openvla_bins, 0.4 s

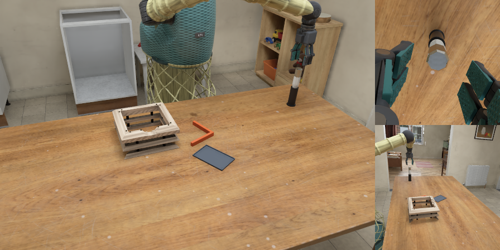R 562 -324 1562, -1 84 54, 51 47 -72, 67. Base. Camera 816, 1 -84 -54

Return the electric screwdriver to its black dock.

128 115 120 128 128 128 160 128 128 128
